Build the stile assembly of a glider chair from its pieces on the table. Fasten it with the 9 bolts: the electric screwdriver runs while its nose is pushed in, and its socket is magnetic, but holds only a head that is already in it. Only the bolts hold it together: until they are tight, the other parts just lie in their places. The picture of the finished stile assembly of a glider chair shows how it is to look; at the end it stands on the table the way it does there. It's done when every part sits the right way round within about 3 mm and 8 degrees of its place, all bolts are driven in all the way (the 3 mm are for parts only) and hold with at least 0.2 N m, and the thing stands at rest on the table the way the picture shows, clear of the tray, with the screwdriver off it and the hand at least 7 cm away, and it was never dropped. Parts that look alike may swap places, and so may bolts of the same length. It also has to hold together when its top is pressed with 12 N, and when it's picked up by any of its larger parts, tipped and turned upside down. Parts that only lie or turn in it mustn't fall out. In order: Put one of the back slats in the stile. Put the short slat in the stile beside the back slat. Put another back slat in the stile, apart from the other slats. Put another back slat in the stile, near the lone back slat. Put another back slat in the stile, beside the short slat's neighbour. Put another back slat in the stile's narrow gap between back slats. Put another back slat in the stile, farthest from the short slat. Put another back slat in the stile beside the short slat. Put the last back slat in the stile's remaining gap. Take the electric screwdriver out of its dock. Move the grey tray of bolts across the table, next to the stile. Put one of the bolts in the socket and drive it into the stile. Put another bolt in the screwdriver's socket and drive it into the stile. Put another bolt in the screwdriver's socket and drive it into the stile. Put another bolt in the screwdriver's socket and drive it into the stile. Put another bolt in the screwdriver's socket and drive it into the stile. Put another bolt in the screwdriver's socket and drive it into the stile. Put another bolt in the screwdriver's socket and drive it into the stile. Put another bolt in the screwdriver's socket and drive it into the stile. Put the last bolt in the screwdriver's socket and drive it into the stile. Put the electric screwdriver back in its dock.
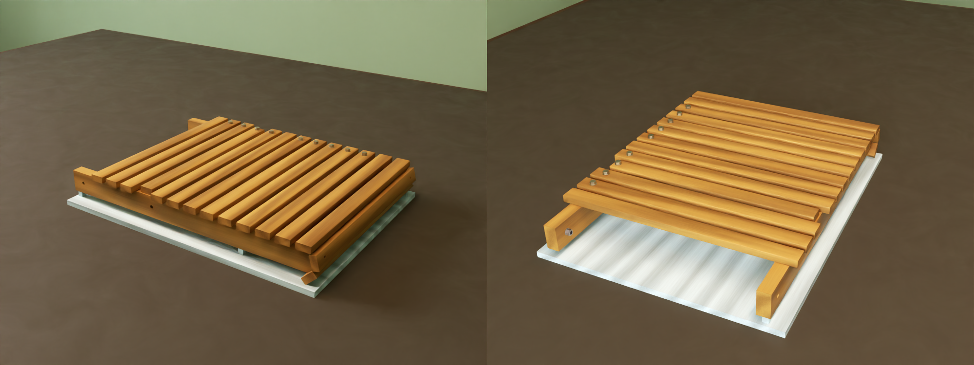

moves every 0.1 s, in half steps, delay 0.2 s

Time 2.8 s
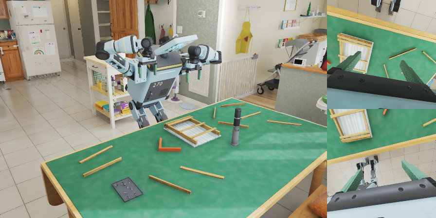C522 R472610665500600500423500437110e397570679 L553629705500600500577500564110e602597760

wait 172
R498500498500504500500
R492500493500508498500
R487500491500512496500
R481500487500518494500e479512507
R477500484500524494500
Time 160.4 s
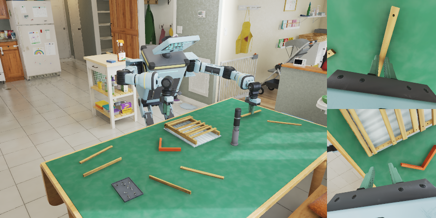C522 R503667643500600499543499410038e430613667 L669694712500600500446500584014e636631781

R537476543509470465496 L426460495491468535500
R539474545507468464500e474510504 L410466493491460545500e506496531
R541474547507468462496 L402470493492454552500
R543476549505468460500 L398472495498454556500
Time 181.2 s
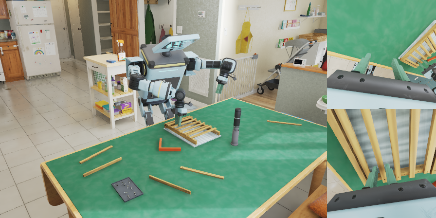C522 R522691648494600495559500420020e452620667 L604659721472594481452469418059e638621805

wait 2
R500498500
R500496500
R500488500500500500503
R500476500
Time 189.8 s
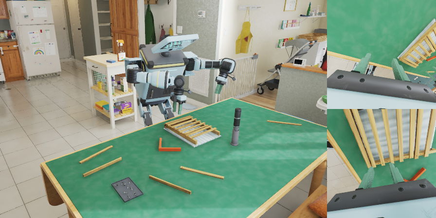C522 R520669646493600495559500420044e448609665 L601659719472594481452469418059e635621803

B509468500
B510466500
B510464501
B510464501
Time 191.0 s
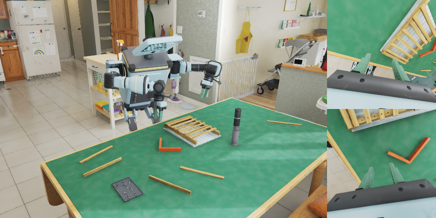C522 R487669618494600495560500420044e415610637 L568659692472594481452469418059e602621776

hold
hold
hold
hold
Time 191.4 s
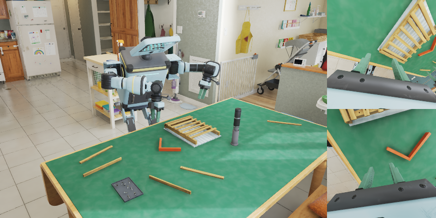C522 R485669617494600495560500420044e413610636 L566659690472594481452469418059e601621774

hold
hold
hold
hold
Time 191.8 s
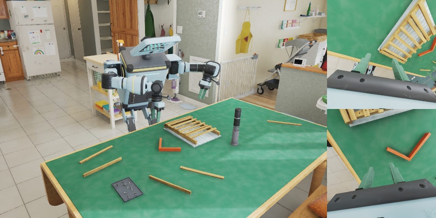C522 R485669617494600495560500420044e413609636 L566659691472594481452469418059e601621775

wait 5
R496500498500502500505
R488502495498504498500
R475504488498510496500
R453508479496518494500
R436510471495526490507
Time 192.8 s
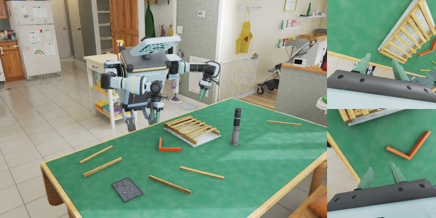C522 R482669615495600494557498418049e410610635 L566659691472594481452469418059e601621775

R421510462495530488500
R415510460495532488505
R411512459495534486500
R411514461495534486506
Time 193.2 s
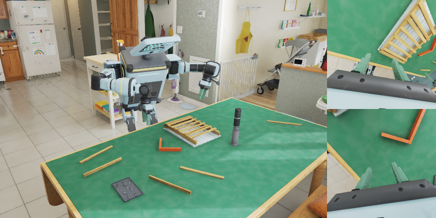C522 R469671609501600491541492409060e397611635 L566659691472594481452469418059e601621775

R415512462497534486500e416508522
R417510462497534486505
R415512460497534486500
R413514460499532484506
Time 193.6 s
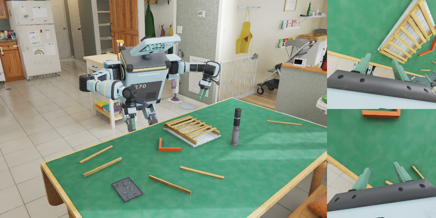C522 R448674599510599486511485402072e373614640 L566659691472594481452469418059e601621775

R413512460499532484500
R413510458499534484506
R413510460499534484500
R413510458501532482505e452504533
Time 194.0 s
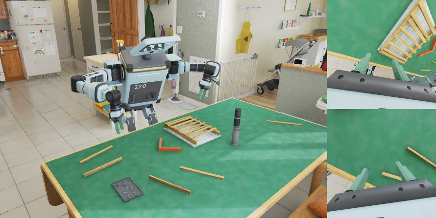C522 R429676590518597482485485402084e359618647 L566659691472594481452469418059e601621775

R413510458501532482500
R415510458501532482506
R419512460503532482500
R421514462503530482504
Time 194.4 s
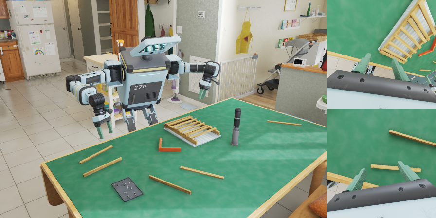C522 R413678582525595479463489408094e351619652 L566659691472594481452469418059e601622774

R426510467503526484500
R436506471503522486500
R455504479501516490500
R475504490500510496500
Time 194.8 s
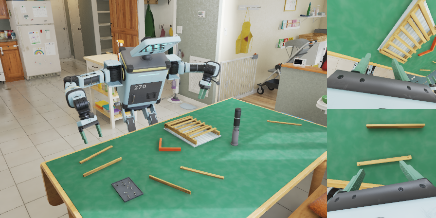C522 R395681574532591475442498419099e345621657 L566659691472594481452469418059e601621774

R490502495
R496500498500500500504
hold
R500500500500500500497
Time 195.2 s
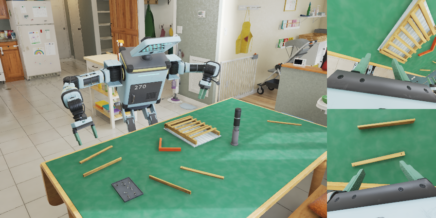C522 R391681572533591474438500421100e345622658 L566659691472594481452469418059e601621774

hold
hold
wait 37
R502500500500500500497
R504502500500492504507
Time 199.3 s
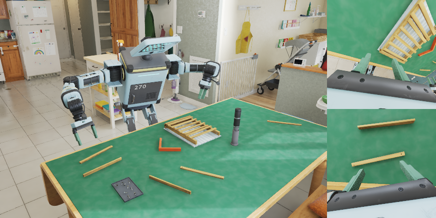C522 R391681572533591474438500421100e345622658 L566659691472594481452469418059e601621774

R506504498497480510490
R508506499495464518489
R512510499494446526484e528494476
R516512497494430530500
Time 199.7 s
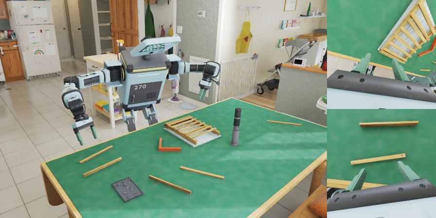C522 R392682572530592477451494413086e347622656 L566659691472594481452469418059e601621774

R518514497496420534486
R516516499498416534500
R516512497500414530486
R516512495502414528500
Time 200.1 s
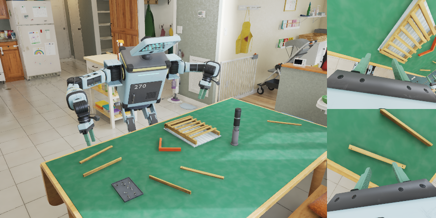C522 R396685572518598487508486401059e356622649 L566659691472594481452469418059e601621775

R518514495504414526492
R516518497507426521500e552498474
R512526497507442515500
R508532499503462510500
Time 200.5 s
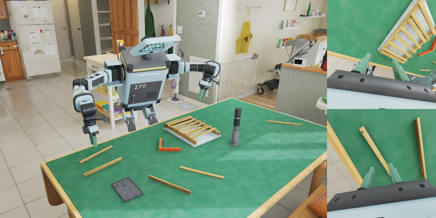C522 R399688571504600498565495424038e367622643 L566659691472594481452469418059e601621775

R504538500502480506500
R500528500502492502500
R500520500500498500503
R500510498
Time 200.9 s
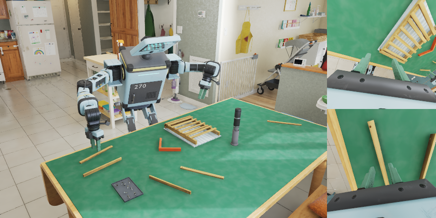C522 R400694571499600500579501438038e372624641 L566659691472594481452469418059e601621775

R500504500500500500495
R500500500
hold
hold
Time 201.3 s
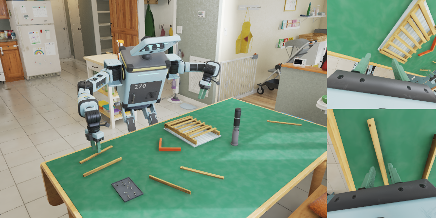C522 R400696571499600500579501439036e373625640 L566659691472594481452469418059e601621775

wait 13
R500506500
R502512500
R502518500
R500522500
R500520500
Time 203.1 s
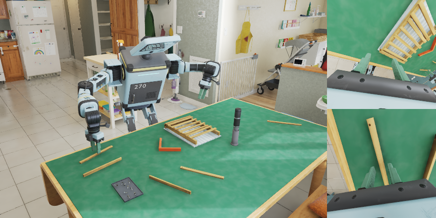C522 R401698571500600500579501439036e373626640 L566659691472594481452469418059e601621775

R502514500
hold
R500502502
R500500500500500500464
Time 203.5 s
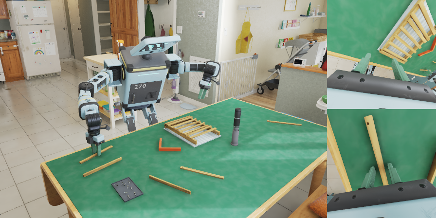C522 R401702571500600500579501439036e374628640 L566659691472594481452469418059e601621775

hold
R500500500
hold
hold
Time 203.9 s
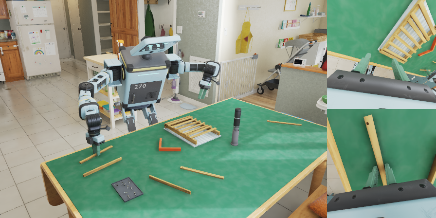C522 R401702571500600500579501439015e374628640 L566659691472594481452469418059e601621775

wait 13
R500496500 L498500498500500502503
R500488500 L492500495498500506500
R500474500 L485500491493502514487
R500458500 L475498488490504521500
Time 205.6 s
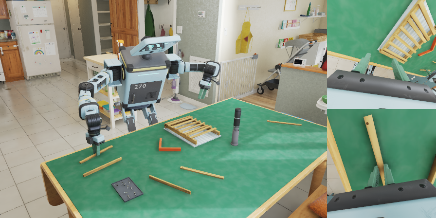C522 R401701571499600500579501439015e374627640 L566659690471594481453468418062e601621775

R507448509500494498500 L465496481486504529475
R516446521500482496500 L456496475481504537500
R531456538502468496500 L450496472479506543486
R548466554502454494500 L446494472477506546500
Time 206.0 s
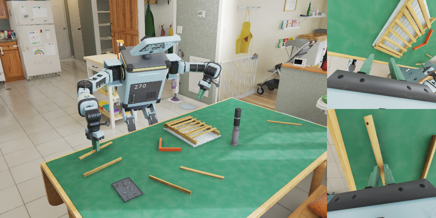C522 R402692572500600500581500441015e370623642 L559658687455585474457453422037e600623776

R559474564503444490500 L446494470475506544489
R563480573503438488500 L444494470473508542500
R565482577501438486500e475490514 L444492470471510538495
R566482581501438484500 L444492468466510532500
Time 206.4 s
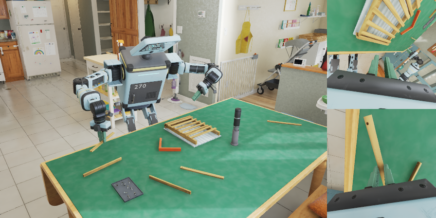C522 R412685584505600502596496474015e363620645 L548657680429560463473429435013e600628776

R568482581499438480500 L440492466460512525500
R568484579500440474500 L436496465457514519500
R570482579500442468500 L435496461451514512500
R568482579501444464500 L435496461449512508500
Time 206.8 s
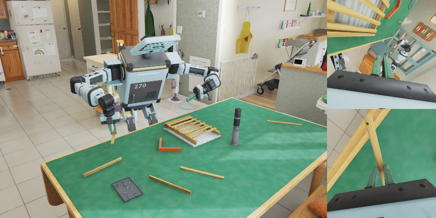C522 R425681599514599506598486514015e359619647 L537656674416536459485412455006e599634772

R568480579499446460500 L433496461448510504500
R568478579497450458500e481508511 L435496463448508500500e478556450
R571476577498458452500 L436496465450506494500
R571474575502468446500 L434496465451504490500
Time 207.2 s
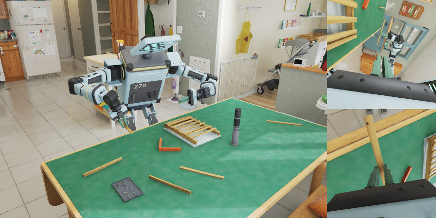C522 R439677617534593515577463552015e355622649 L523655666410514458488401491006e595647762

R569474571510480441500 L436496467455502491500
R567476571519490435500 L438500467461502491500
R565474569523496433500 L444500470469502492500
R563470567525498434500 L448502474478500494500
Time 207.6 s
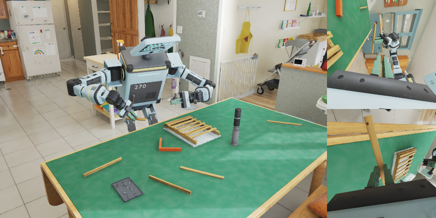C522 R456671635565570530538436566015e351628653 L507654657409503458482407531006e587659749

R560470563525500436500 L450502476486500497500
R554474558522500439500 L449500478
R543478547520500449500e513566511 L451500478498500500500
R530484532515502461500 L455502479
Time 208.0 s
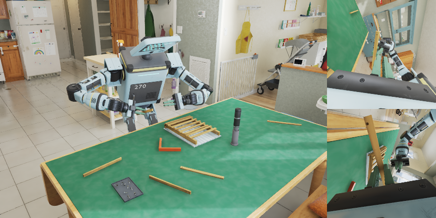C522 R469665650588527540501416554015e351641657 L496655651409501459479413545006e581663740

R517490517508502477500 L461502481
R507496509505502490500 L465500485
L473500490
R500500500500500500500 L484502495
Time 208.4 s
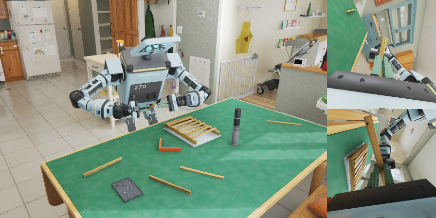C522 R474662656591501541480413546015e352649658 L486655647409500459479413545006e577664733

L492500497
hold
hold
L500500500
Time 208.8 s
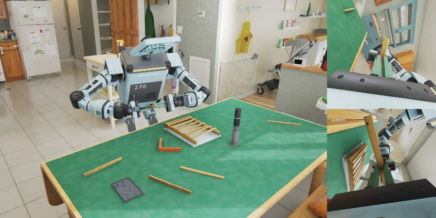C522 R475662656591501541480413546015e352649658 L483655646409500459479413545006e576664732

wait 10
L498500502
L496500504
hold
L498500502
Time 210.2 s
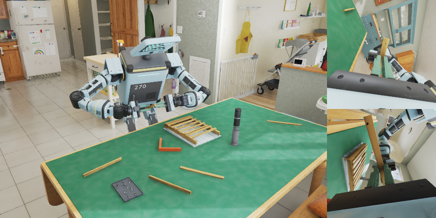C522 R475662656591501541480413546015e352649658 L482655646409500459479413545006e576664732

L496500500
L494500498
L494500498
L496500498
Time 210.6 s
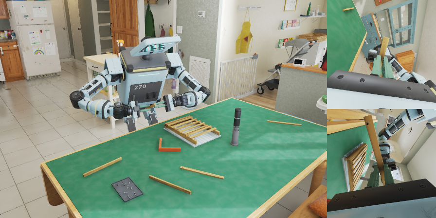C522 R475662656591501541480413546015e352649658 L482655646409500459479413545006e576664732

L496500498
L496500498
L496500498
hold
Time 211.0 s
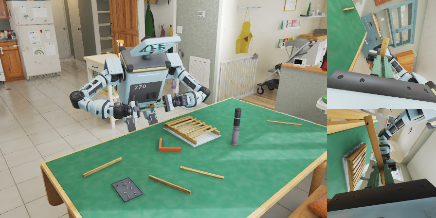C522 R475662656591501541480413546015e352649658 L481655646409500459479413545006e576664731

L496500500
L496500500
L496498500
L500500500
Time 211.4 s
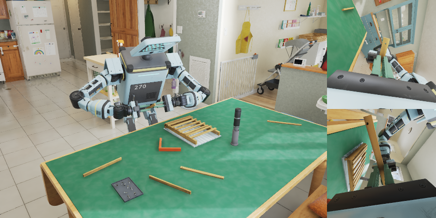C522 R474662656591501541480413546015e352649658 L480655645409500459479413545006e575664730

hold
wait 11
L500498500
L502498500
L502500500500500500518
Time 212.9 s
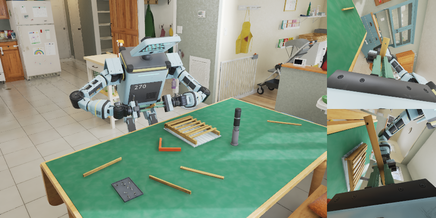C522 R475662656591501541480413546015e352649658 L480655645409500459479413545006e575664730

hold
hold
hold
hold
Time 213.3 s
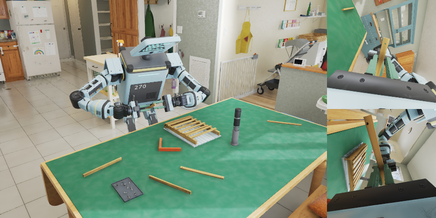C522 R475662656591501541480413546015e352649658 L480655645409500459479413545024e575664730

L498498500
L496498500
L494500498
hold
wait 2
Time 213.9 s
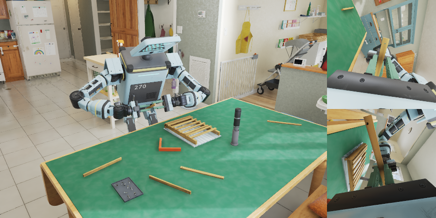C522 R475662656591501541480413546015e352649658 L480655645409500459479413545024e575663730

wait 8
L500500500500500500475
hold
hold
hold
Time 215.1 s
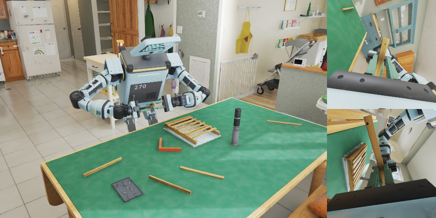C522 R475662656591501541480413546015e352649658 L480655645409500459479413545017e575663729

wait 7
R500500500500500500521
hold
hold
hold
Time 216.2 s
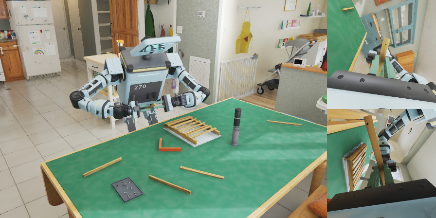C522 R474662656591501541480413546027e352649658 L480655645409500459479413545014e575663729

R498500500
R490498497 L504500502
R480498493 L510500503500500498500
R463500483500500502500 L524496502498500494500
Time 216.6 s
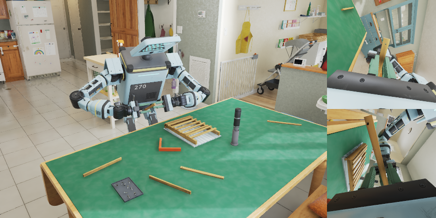C522 R474662656591501541480413546036e352648659 L480655645409500459479413545014e575663730

R448500476498500506503 L538490497497500486500
R440500470493502516500 L555482488496500472500
R438500467488502527505 L568476479497502458500
R440500466481502543500 L577472467496506446500
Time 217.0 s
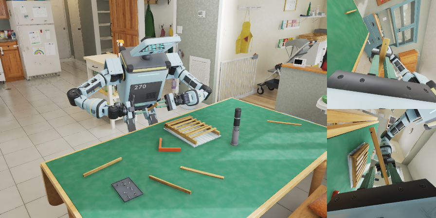C522 R465662652591504540483413547039e348645661 L486653645409507459473416546014e578660731

R440498464476502554505 L581470458494508439500
R439498461474504560500 L582480454497512436500
R435498461473504564505 L582492452497514434500
R433496459473504564500 L584506452499518432500
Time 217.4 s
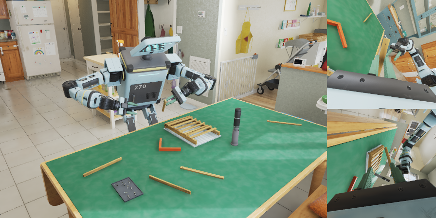C522 R450661644582546534517423562048e339629664 L505647636419546463441438552014e585633724

R433496457471504562505 L588522452501522432500
R435494457474504560500 L586536452503524436500
R443492462476504554500 L581550456504524440500
R456492471481504543500 L577562458508524444500
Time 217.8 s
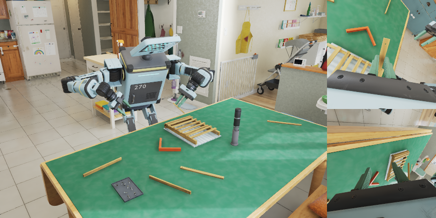C522 R436660634553583518549453574058e340623663 L524651626446580474427471562014e578619713

R471496482488502529500 L571570459510524449500
R486498493495500516500 L567574463509524453500
R496500498500498506505 L562572468509522457500
L550572478508518467500
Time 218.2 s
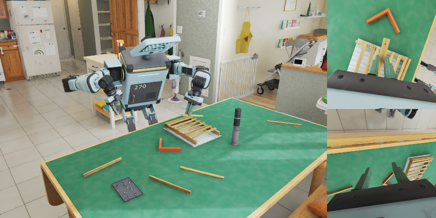C522 R429659630533594508559473576058e343622659 L540664618476596488433493574014e564616701

R502500502500500500497 L533568484506512476500
R502500502 L519562491503508488500
L506554498
L500538500500500498500
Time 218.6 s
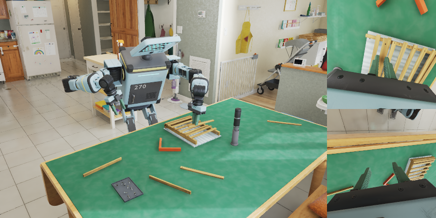C522 R429659630533594508559473576060e343622659 L548676615493600494439500579014e555619695

L498524500
L498510498500500500500
hold
hold
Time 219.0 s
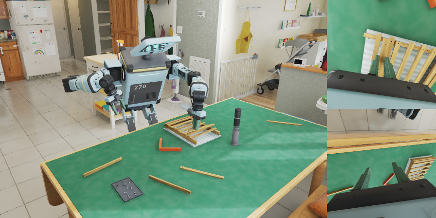C522 R429659630533594508559473576060e343622659 L548683614494600494440501580014e553623694

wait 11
L500504500
L500508498
L500512496
L500516496502502500500
